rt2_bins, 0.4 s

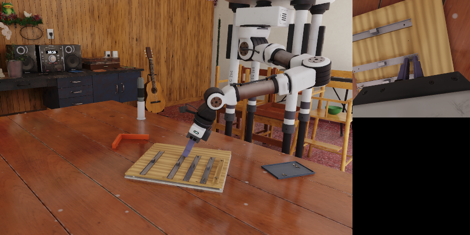R 700 -19 37, 16 -37 -91, -92 -39 0, 11. Base. Camera 1497 557 439, -76 -60 -27, -62 78 2

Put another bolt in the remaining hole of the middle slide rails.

0 128 129 131 128 128 128 229 128 128 128
